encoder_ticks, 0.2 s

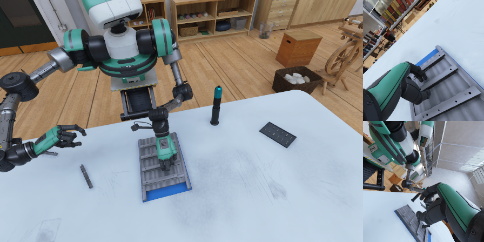R joints 92 50 -96 59 -9 102 66, 492 -208 192, -21 69 -69, -40 58 71, 31, tips 15 24 125, 24 70 125, 7 70 126, -10 40 66, -21 39 60. L joints 38 12 -29 97 6 -83 30, 586 96 35, -1 1 -100, -100 0 1, 29, tips 15 -25 124, 23 -69 125, 6 -69 125, -10 -41 66, -21 -39 60. Torso joints 207. Base. Camera 998 112 694, -69 12 -71, 22 97 -5
3090,2611,958,2724,1948,3212,2799,31,15,24,125,24,70,125,7,70,126,-10,40,66,-21,39,60,2475,2181,1720,3147,2111,1100,2386,29,15,-25,124,23,-69,125,6,-69,125,-10,-41,66,-21,-39,60,207,0,0,2048

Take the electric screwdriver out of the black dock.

3091,2611,958,2724,1948,3212,2800,31,15,24,125,24,70,125,7,70,126,-10,40,66,-21,39,60,2518,2193,1713,3175,2142,1043,2395,30,15,-25,124,23,-69,125,6,-69,125,-10,-41,66,-21,-40,59,206,0,0,2048
